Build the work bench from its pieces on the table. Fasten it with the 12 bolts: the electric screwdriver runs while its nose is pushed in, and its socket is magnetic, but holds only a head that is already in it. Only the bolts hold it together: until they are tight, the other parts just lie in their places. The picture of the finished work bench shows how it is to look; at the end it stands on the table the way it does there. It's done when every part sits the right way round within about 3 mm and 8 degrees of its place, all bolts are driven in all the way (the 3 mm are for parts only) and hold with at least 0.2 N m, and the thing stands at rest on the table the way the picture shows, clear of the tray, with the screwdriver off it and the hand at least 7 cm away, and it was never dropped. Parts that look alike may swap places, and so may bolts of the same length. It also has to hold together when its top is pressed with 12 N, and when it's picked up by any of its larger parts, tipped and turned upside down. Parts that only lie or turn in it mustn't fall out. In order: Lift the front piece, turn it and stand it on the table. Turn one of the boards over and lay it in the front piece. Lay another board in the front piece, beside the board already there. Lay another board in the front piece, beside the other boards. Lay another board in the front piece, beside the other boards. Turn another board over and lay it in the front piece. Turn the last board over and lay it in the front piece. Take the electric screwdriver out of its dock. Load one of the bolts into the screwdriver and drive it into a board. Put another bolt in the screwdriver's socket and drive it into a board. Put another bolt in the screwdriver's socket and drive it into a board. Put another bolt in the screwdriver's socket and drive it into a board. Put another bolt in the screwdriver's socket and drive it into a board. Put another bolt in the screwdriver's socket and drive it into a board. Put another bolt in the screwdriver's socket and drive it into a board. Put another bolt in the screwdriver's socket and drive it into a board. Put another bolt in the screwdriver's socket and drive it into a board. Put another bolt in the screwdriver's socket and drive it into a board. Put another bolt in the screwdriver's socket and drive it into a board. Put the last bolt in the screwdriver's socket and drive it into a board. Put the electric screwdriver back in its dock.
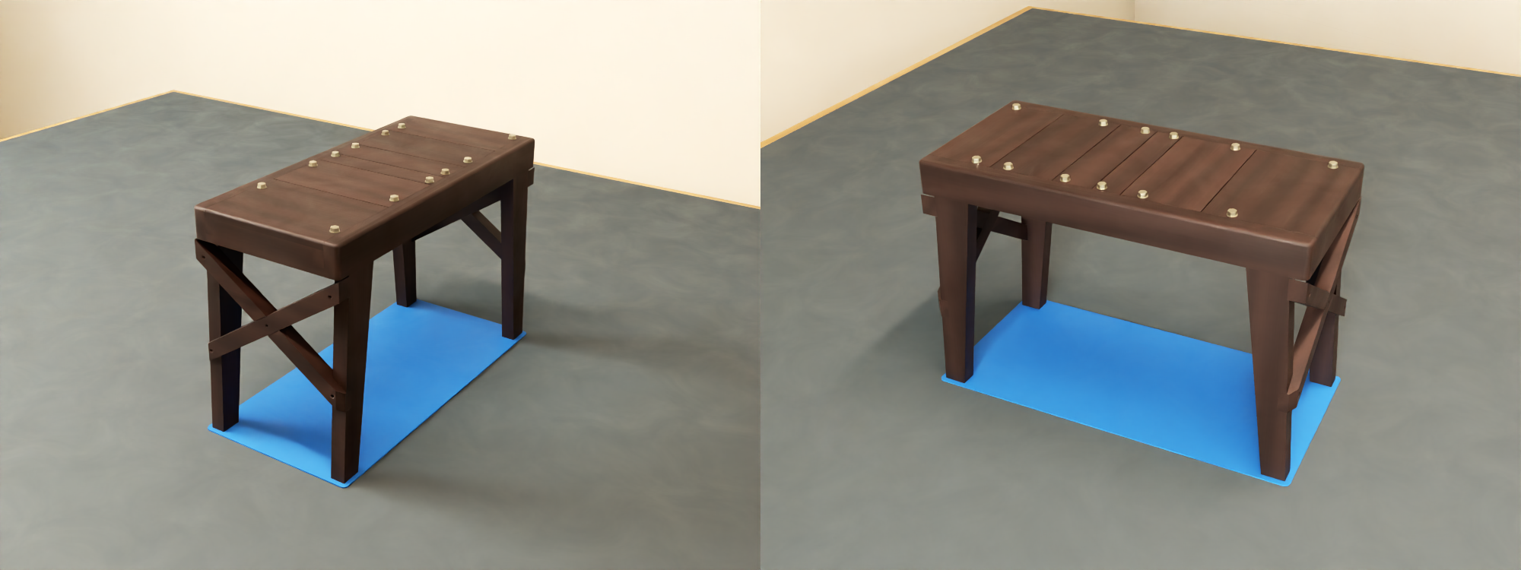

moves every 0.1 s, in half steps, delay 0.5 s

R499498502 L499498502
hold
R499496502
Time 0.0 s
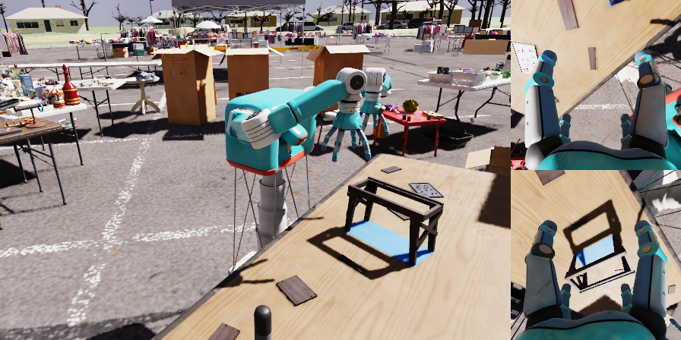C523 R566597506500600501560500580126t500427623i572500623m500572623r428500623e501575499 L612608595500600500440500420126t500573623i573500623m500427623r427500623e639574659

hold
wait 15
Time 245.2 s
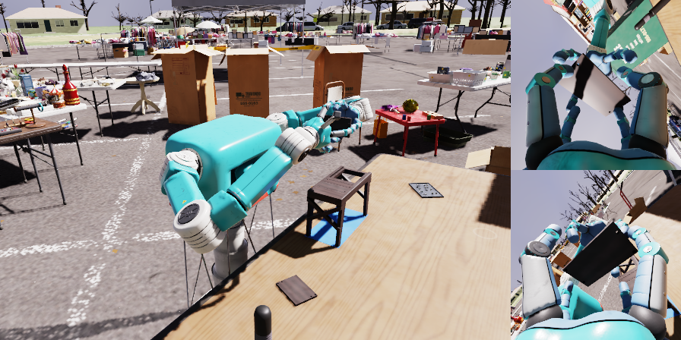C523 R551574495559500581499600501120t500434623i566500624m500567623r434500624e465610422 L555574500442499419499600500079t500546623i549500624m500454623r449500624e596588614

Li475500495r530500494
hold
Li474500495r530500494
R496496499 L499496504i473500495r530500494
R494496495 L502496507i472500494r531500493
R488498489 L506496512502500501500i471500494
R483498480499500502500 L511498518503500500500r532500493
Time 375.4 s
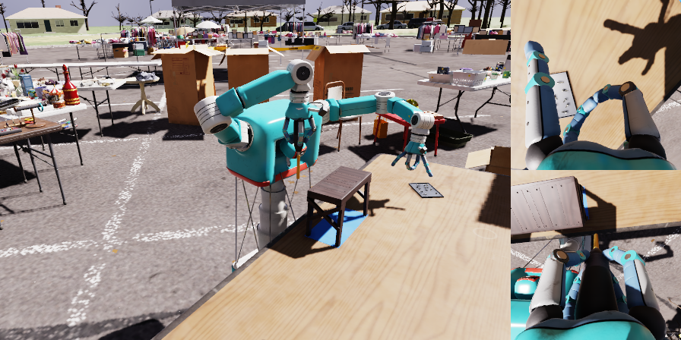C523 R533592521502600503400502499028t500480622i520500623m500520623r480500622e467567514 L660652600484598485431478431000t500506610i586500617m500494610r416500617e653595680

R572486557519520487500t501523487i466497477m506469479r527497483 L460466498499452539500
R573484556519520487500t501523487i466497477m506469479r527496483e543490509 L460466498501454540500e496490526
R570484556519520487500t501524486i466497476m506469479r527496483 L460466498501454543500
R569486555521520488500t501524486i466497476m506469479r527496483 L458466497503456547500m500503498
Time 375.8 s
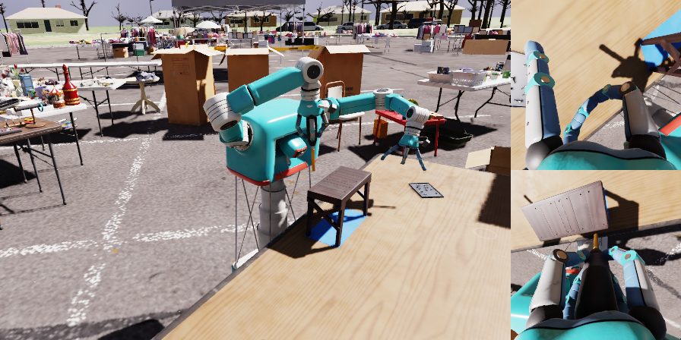C523 R547590532512598513401511513028t500480622i520500623m500520623r480500622e476565514 L650645599472592473472466410000t500506610i586500617m500494610r416500617e653593686

R570486556523520489500t501523486i466497476m506469479r527496483 L460468498504460550500
R572488555523518489500t501523487i466497477m506469479r527496483 L460468498502464551500
R572486555523518489500t501523486i466497477m506469479r527496483 L460468498504466552500
R570488556521518491500t501524486i466497477m506469479r527496483 L466472500505472548500
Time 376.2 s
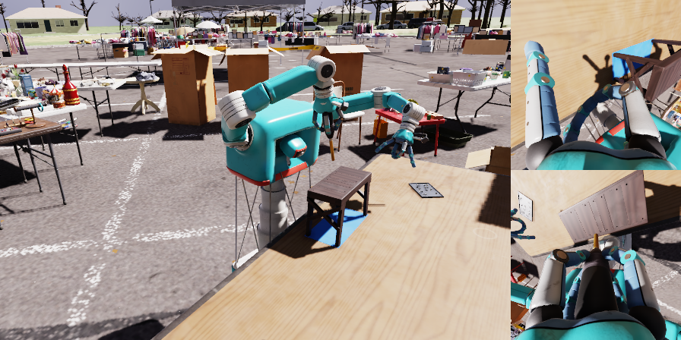C523 R564588545524594525406516530028t500480623i520500623m500520623r480500622e487564515 L641638598458581460517464408000t500506610i586500617m500494610r416500617e652591691

R569490555521516491500t501524486i466497477m506469479r527496483 L471478499503478540500
R564496551520514493500t501523486i466497476m506469479r527496483 L480482500502484528500
R557506547516512495500t501523487i466497477m506469479r527496483 L486486502500492520500
R551516542511508495500t501523486i466497477m506469479r527496483 L492492501500496510500
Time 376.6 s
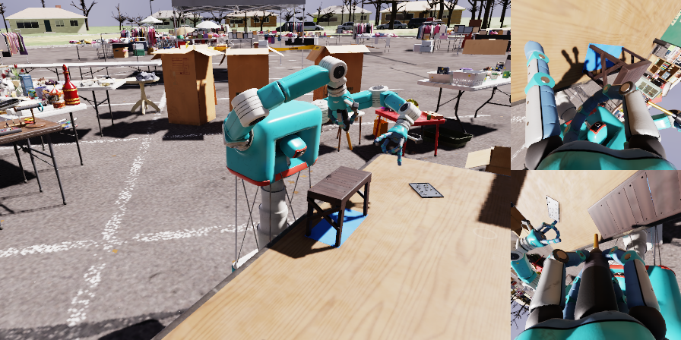C523 R580586557535587536413516546028t500480622i520500623m500520623r480500622e498564518 L632631596444564447554480418000t500506610i586500617m500494610r416500617e651592697

R543524539508504496500t501524486i466497477m506469479r527496483e534506515
R532526534t501524486i466497477m506469479r527496483 L497496500500500500500
R524522528t501524486i466497477m506469479r527496483
R517516520t501523486i466497477m506469479r527496483
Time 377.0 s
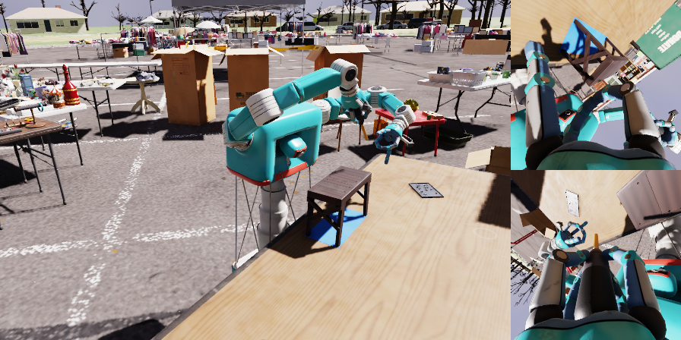C523 R595585569544578544420512558027t500480622i520500623m500520623r480500622e508565521 L627627596438549439569498428000t500506610i586500617m500494610r416500617e650594700

R511510513t501523486i466497477m506469479r527496483
R502504507t501524486i466497477m506469479r527496483
R499498504t501524486i466497477m506469479r527496483
Rt501524486i466497477m506469479r527496483
